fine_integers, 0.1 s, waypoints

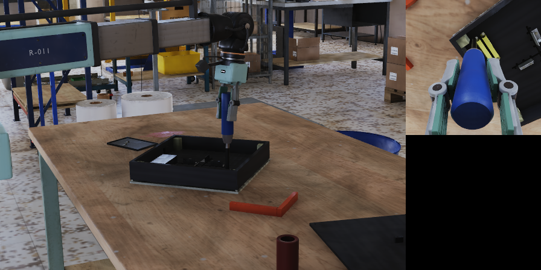R 727 158 202, -15 -5 -99, -24 97 -1, 31. Base. Camera 16 -1396 583, 37 90 -25, 92 -39 -2
72736,15792,20194,3602,-29613,453,3125,0,0,0

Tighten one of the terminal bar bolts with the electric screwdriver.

72715,15900,20361,3610,-29637,388,2152,-2,23,0
